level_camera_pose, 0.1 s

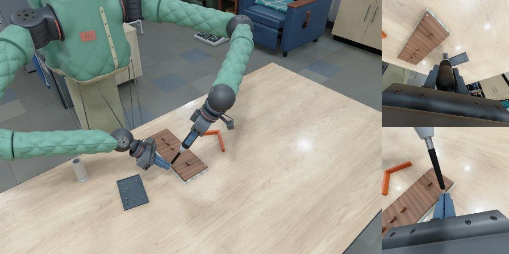R -116 863 778, 74 67 -2, -3 1 -100, 2. L -19 717 774, -50 86 1, -31 -17 -93, 32. Base. Camera 1693, -2 65 76, 100 2 0
R471716445574567498497501400002 L495679444450586501469483407032 B500500500

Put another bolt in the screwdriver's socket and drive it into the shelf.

R471715445575566498497501400000 L495680444449586501469483407000
